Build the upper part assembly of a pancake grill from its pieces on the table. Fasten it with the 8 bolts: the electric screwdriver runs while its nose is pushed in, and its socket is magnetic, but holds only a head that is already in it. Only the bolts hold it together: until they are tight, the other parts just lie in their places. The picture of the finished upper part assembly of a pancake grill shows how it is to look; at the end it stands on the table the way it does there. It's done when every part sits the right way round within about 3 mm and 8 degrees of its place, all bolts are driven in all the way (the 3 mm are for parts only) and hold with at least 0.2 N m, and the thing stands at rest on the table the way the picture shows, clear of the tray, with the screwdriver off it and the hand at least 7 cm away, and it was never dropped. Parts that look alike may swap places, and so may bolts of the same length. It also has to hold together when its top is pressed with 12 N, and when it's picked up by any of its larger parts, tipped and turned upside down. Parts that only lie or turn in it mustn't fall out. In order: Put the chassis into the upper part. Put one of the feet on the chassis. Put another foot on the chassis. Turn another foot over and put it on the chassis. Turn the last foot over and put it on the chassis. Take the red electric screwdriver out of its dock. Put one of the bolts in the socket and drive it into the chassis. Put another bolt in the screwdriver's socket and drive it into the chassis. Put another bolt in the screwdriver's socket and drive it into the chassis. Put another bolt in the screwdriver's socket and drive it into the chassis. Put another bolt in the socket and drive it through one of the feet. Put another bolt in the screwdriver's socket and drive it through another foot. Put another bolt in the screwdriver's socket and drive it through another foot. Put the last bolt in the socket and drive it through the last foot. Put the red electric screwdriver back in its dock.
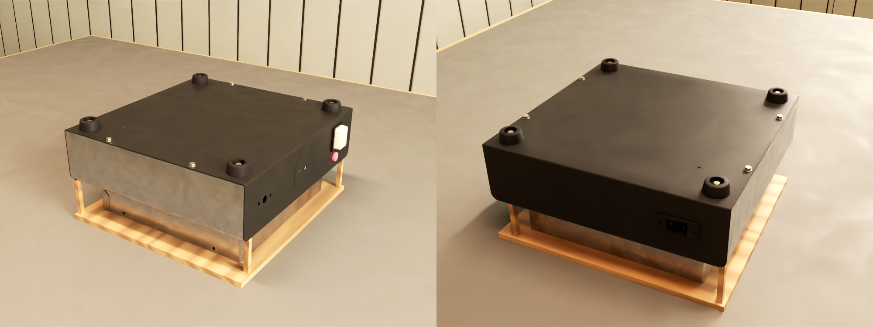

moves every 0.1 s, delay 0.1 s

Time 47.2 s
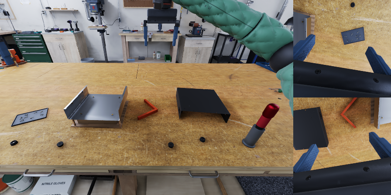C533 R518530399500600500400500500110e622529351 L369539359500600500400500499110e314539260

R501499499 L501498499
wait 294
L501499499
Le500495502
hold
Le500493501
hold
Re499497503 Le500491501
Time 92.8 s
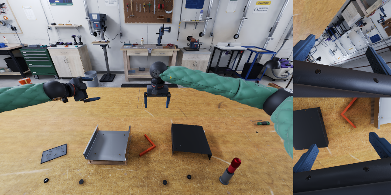C533 R518613397500600500400500500110e633572348 L432590414552535578467424555110e318554277

L547464488540528519500
L549467481541529520500
L546473475541528520500
L544480469542527520500
L541488464542528520500
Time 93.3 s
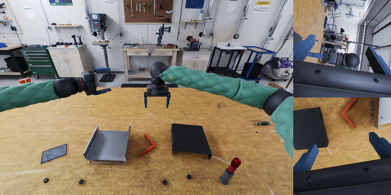C533 R518613397500600500400500500110e633572348 L456574406581508558516402491110e321556285

L538495460542528519500
L533502459542528519500
L527511459541528519500e510514520
Re496502502 L522517460540529519500
L516524463539529518500e511517519
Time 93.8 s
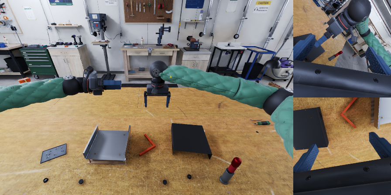C533 R518612397500600500400500500110e633570348 L474574385598513517521447418110e324559292

Re496498502 L509525468538528517500
L503534472535527517500e511521517
L499530477534527517500e512518517
Re496505502 L493537481532527517500e511520516
L490533488530526516500e511514516
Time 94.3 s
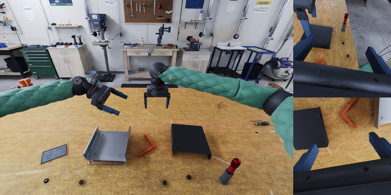C533 R517614397500600500400500500110e633572347 L476594371589543486479511403110e328570298

L486533493527525517500e511515516
L483529497525524517500e511513515
L481529500523523517500e511515514
L480525504521522516500e511513513
R501498498 L478522506519521516500e510513512
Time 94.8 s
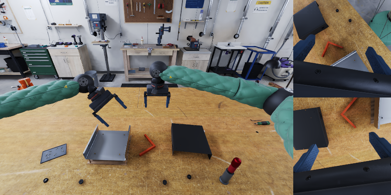C533 R517613397500600500400500500110e633572347 L466609369562576480433537436110e332574303

L478519508516518516500e510513512
L478516510514516515500e510513511
L478512511513516515500e510512510
L479510511511514514500e509511510
L481508511510512513500e509511509
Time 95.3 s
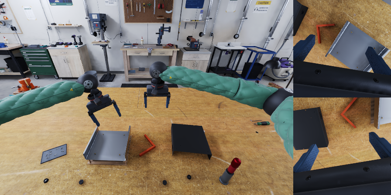C533 R517613397500600500400500500110e633572347 L454620375532594487408528472110e335581306

L482506510508511513500e509511509
L483502509507510512500e508509508
L484502508506508511500e507510507
L487500507505507509500
L490500505504506508500e507507507
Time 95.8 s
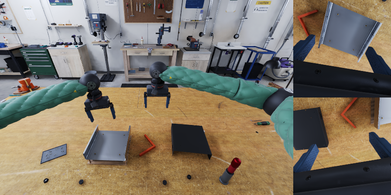C533 R517613397500600500400500500110e633572347 L444623380510599496401510492110e337585308

L492500504503504507500
L493499503502503505500e506508505
L495497502502502503500
L498498500501502502500
hold
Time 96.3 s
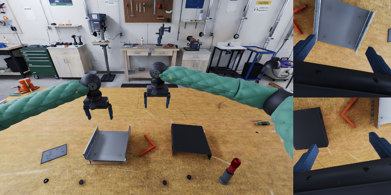C533 R517614397500600500400500500110e633572347 L439623382501600500400501499110e338587309

hold
L501499499
hold
hold
hold
hold
L501498499
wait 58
R505500499 L506500499500497500500
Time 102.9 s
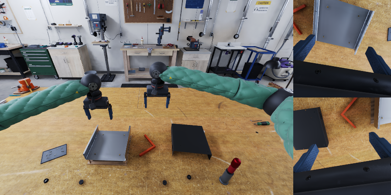C533 R517614397500600500400500500110e633572347 L439623383501600500400501500110e338586309

R512502500501501501500 L515503501500492500500
R523505502501503502500 L527508503499486499500
R534509504501504503500 L539513505498479498500
R541512505502505504500 L547516505498475497500
R544514505502505503500 L550517506497473497500
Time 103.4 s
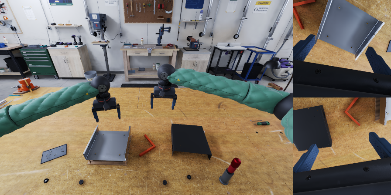C533 R528617399497600501400497504110e641574342 L452628385503600498403502475110e345591316

R542516504502504503500 L549517506497472498500
R540518504502505504500 L548518506497472498500
R540519505502506504500 L549518506496473497500
R538520505501506504500 L549517507496473498500
R538520505501506504500 L550517507496472498500
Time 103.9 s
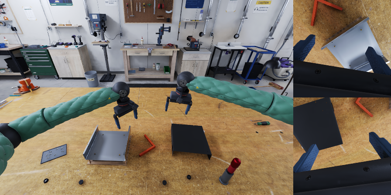C533 R550627402490599505401490513110e657579328 L478638389509599494429503430110e362602329

R538522504502506504500 L549517506495473498500
R538522504502505504500 L548517506495473498500
R538524504502505504500 L549517506495472499500
R537523504502506505500 L548517506494473499500
R536524504501506505500 L547517506494473499500
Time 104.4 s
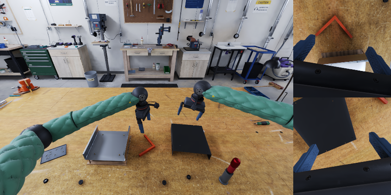C533 R570640405483598509405481523110e669584313 L504648393515598491473495404110e383613339

R535525504501506504500 L546518507494473499500
R535526505501505503500 L547518507493473499500
R535527505501505504500e508507486 L548519507492471499500e549523506
R534529505501505504500 L547520506492470500500
R532530505501505504500 L545521506491469500500
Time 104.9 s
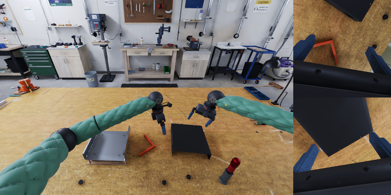C533 R589654408476596513409473532110e677586301 L530658398522597486523481405110e406623344

R529533504501505504500 L543521506490467500500
R523536503501505504500 L539525505490468500500
R518540502501505504500 L536529504491472501500
R512541501501505504500 L531534503491475501500e541520491
R506537501501505504500 L522538502492477501500
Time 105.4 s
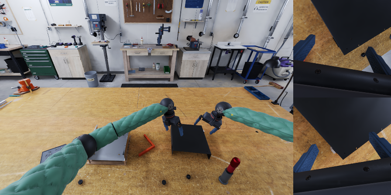C533 R602675411470594516415466540110e679592294 L552673401529594483570467436110e427633343

R501530500501504503500 L512536501494482500500
R499523499 L503528500497490500500
R497512499 L499517499499496500500
R498505499 L498507499
hold
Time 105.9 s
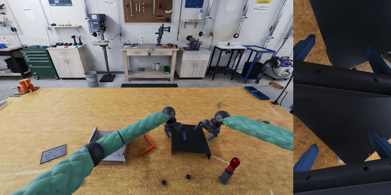C533 R603689411467593518418462543110e677599294 L556689402533593482582463457110e435641338

hold
hold
hold
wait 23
R497502499 L501503499
R494507498 L503508499
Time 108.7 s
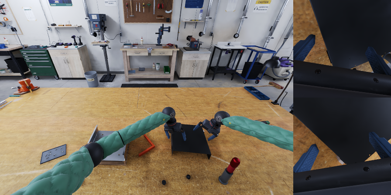C533 R603689411467593518418462543110e677599294 L556689402533593482582463457110e435642338

R492509499500501501500 L504510499
R493508499 L503508500
R494505499500500500500 L504505499
R493503499 L504503498
R493500499 L505501498
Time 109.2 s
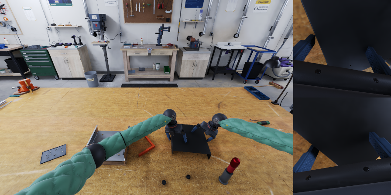C533 R600693411467592518419462544110e675601295 L559694402533593482582463457110e437643337

R492499499 L506500498
R490498500 L509500498
R487498500 L512499497501500499500
R485496501e492503512 L513497497
R484493500 L514494496
